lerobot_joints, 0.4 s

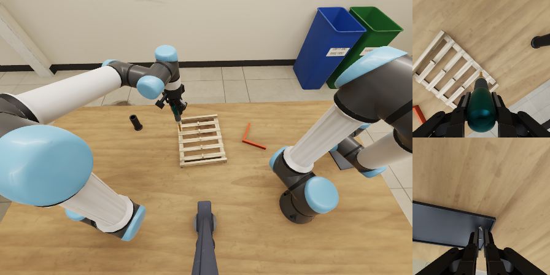R joints -62 8 147 172 91 4, 357 -708 32, 12 -28 -95, 92 39 0, 8. L joints 21 4 106 109 91 -19, 479 121 210, -1 2 -100, 64 77 1, 37. Camera -91 -2 850, 53 -2 -85, -3 -100 0
{"right_j1.pos": -62.4, "right_j2.pos": 7.8, "right_j3.pos": 146.8, "right_j4.pos": 172.3, "right_j5.pos": 91.2, "right_j6.pos": 4.3, "right_grip.pos": 9, "left_j1.pos": 20.8, "left_j2.pos": 4.4, "left_j3.pos": 105.8, "left_j4.pos": 109.4, "left_j5.pos": 90.9, "left_j6.pos": -18.9, "left_grip.pos": 43}

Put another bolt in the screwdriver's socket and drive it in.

{"right_j1.pos": -62.4, "right_j2.pos": 8.7, "right_j3.pos": 147.0, "right_j4.pos": 173.4, "right_j5.pos": 91.1, "right_j6.pos": 4.2, "right_grip.pos": 10, "left_j1.pos": 20.8, "left_j2.pos": 4.3, "left_j3.pos": 105.7, "left_j4.pos": 109.3, "left_j5.pos": 90.9, "left_j6.pos": -18.9, "left_grip.pos": 32}
